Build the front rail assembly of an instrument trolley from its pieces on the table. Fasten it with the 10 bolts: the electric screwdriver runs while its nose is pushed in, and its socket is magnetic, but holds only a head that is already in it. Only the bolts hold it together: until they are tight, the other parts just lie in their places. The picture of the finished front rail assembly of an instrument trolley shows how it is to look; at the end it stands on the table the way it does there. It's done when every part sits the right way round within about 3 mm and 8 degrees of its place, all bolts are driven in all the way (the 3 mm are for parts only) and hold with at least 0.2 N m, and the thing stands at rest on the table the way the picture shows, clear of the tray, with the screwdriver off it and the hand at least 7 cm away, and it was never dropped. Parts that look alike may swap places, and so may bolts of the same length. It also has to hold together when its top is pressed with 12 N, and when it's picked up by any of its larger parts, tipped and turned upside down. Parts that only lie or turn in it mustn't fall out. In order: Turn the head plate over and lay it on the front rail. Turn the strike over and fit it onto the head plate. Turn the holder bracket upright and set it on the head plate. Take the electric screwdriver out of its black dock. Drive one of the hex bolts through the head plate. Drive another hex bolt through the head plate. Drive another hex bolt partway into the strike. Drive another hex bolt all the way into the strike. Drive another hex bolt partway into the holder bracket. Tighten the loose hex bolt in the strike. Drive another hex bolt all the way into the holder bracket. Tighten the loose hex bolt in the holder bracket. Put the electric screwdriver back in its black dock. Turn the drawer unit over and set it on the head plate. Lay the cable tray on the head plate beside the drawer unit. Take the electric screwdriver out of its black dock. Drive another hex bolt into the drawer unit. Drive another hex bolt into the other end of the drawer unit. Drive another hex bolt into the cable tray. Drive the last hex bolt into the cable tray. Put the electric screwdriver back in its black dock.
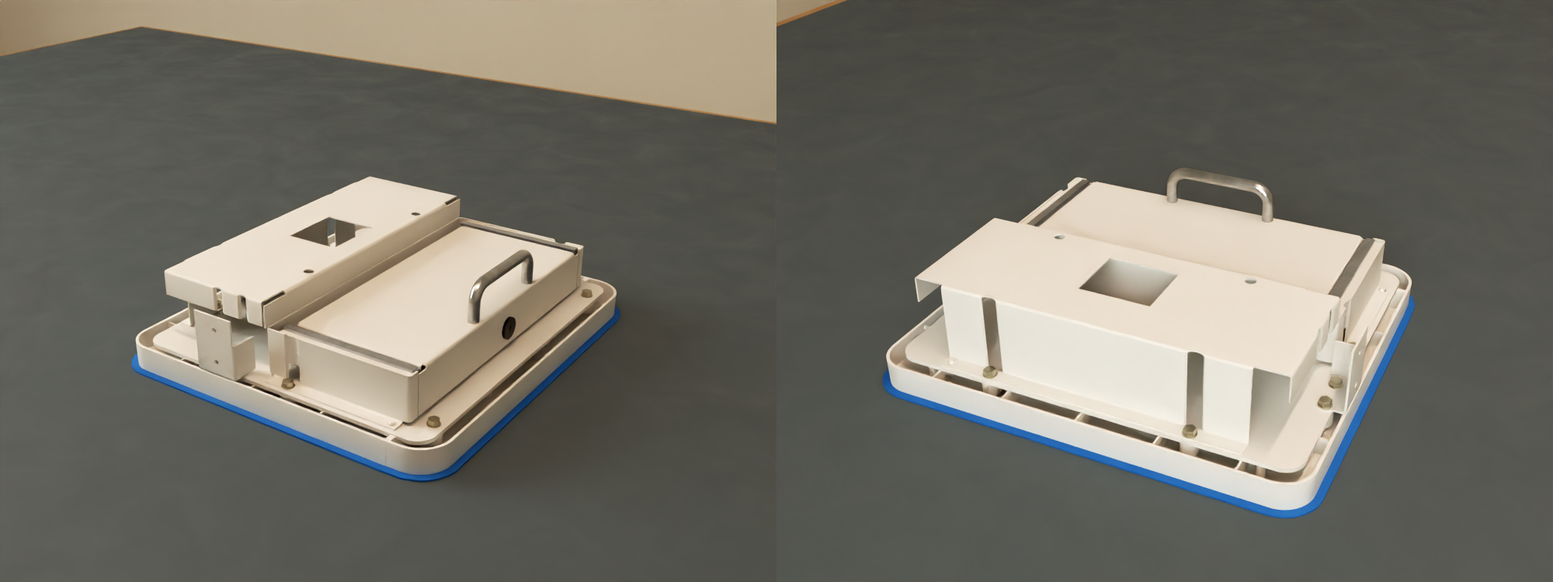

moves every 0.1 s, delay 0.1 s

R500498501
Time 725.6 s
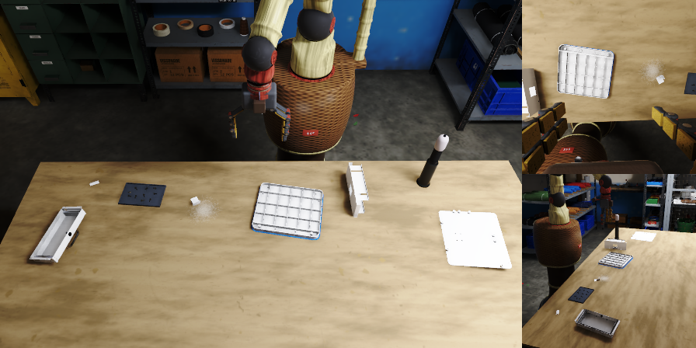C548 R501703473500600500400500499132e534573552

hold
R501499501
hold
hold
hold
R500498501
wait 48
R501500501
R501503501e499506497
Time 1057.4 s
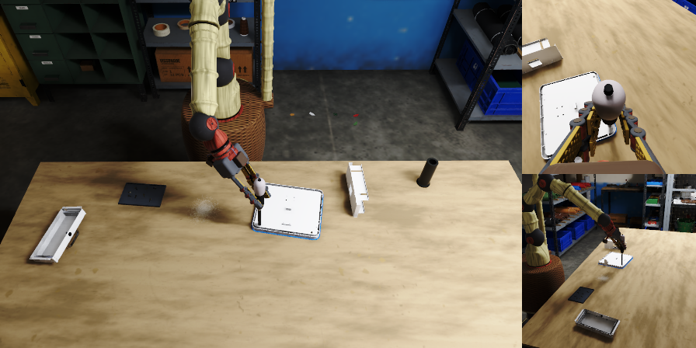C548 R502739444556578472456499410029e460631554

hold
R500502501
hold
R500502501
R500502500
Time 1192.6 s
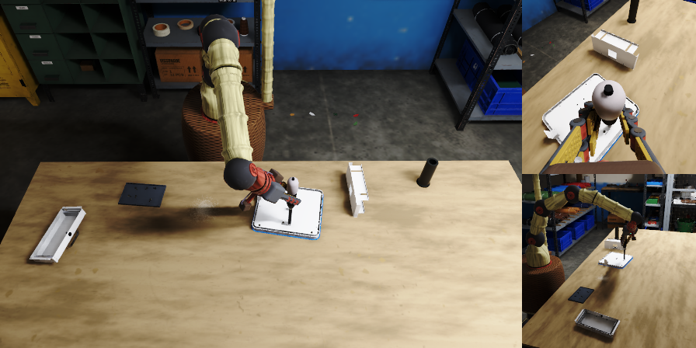C548 R525739446552577536558499419029e472648518

hold
hold
hold
R499503502
hold
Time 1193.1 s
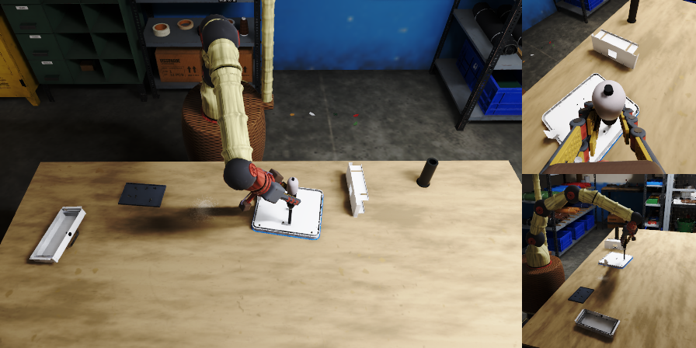C548 R525739446552577536558499419029e472648518

hold
hold
hold
R500503502
hold
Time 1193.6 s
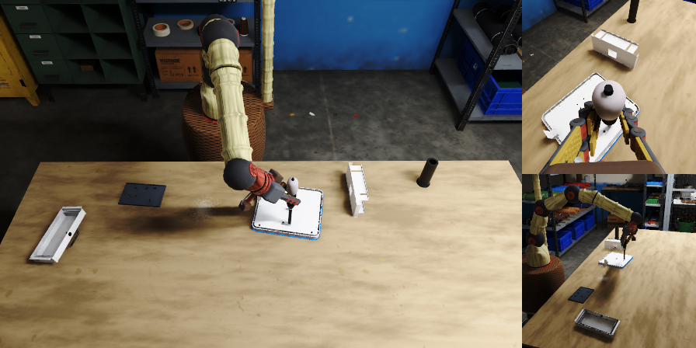C548 R525740446552577536558499419029e472648518

hold
R499503501
hold
hold
hold
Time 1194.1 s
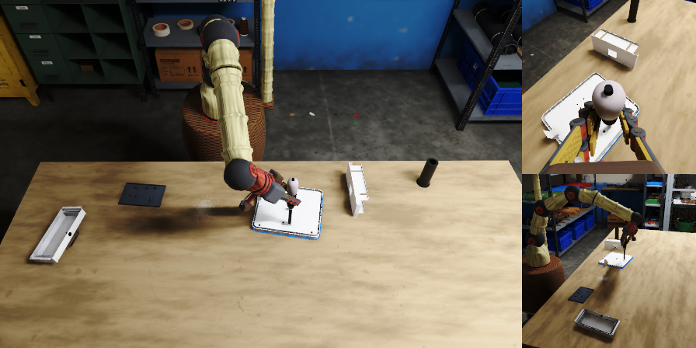C548 R525740446552577536558499419029e472648518

Re501499493
R499500502
R499497501
R499496502
R499492502
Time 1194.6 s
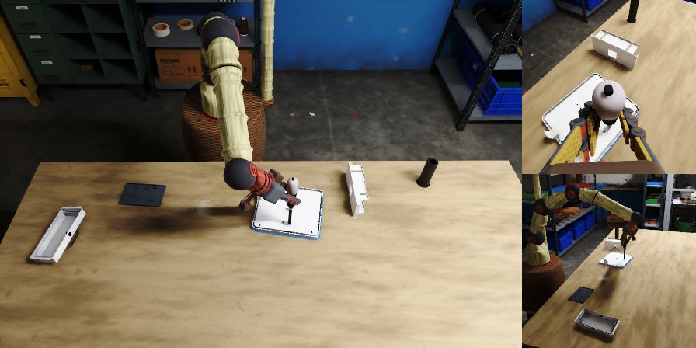C548 R525739446552577536558499419029e472647517

R499491502
R499487502
hold
R499495501
hold
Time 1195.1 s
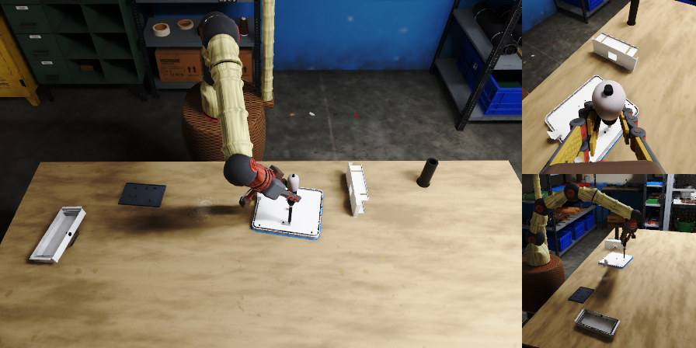C548 R525736446552577536558499419029e472645519

hold
hold
hold
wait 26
R497495501
R492489503500502500500
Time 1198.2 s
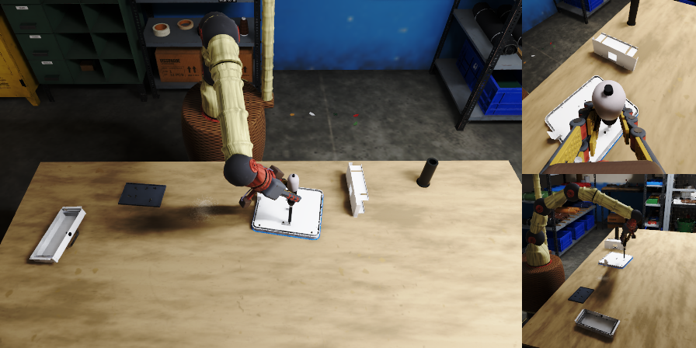C548 R525736446552577537558499419029e472645519

R483486507500504501500
R470489512499507502500
R460494516499509503500
R454495518500511503500
R452495518500511503500
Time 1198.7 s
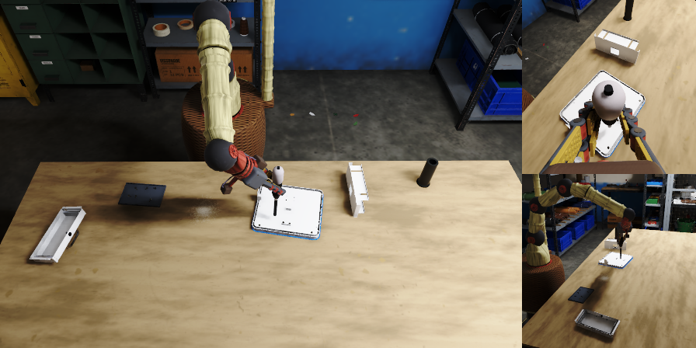C548 R512732451554579529548499412029e466638527

R451497517500511503500
R451498517500511503500
R450499517499511502500
R450498518499511502500
R450498519500511502500
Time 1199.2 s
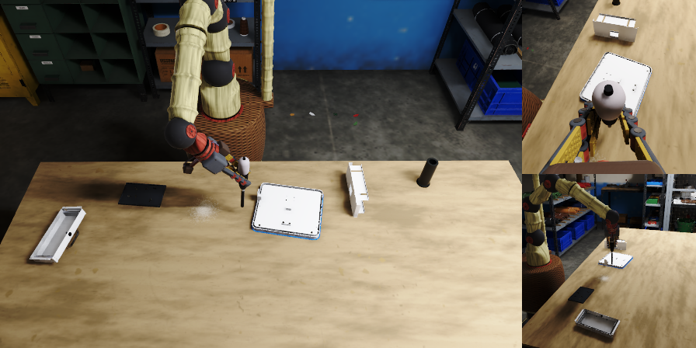C548 R486732460556581516528499404029e456631542

R450498519500511501500
R450499518500512501500
R450500517500512501500
R450498517500511500500
R449497517500511500500
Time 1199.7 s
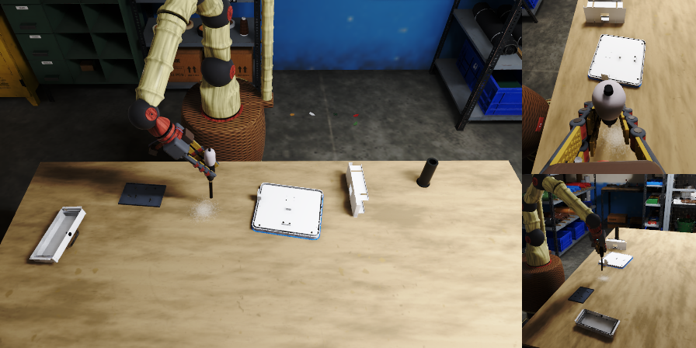C548 R460733469558582503506499400029e449627555

R448497517500511500500
R447497517500511499500
R446498516500511499500
R445499515500511499500
R447499516500511498500
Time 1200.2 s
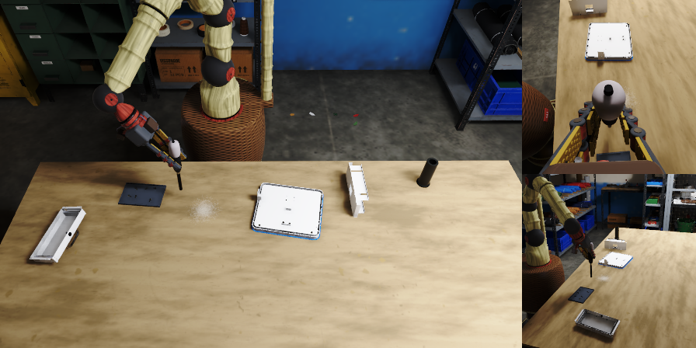C548 R432732478559580490485498401029e442626561

R451499517500511498500
R456500516500510498500
R465504513501507499500
R481511508501504500500
R494513503
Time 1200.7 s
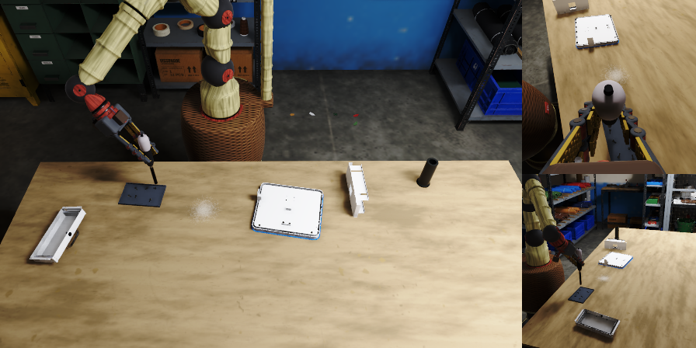C548 R409734485560578480469499405029e433628563

R500507501
hold
hold
hold
hold
hold
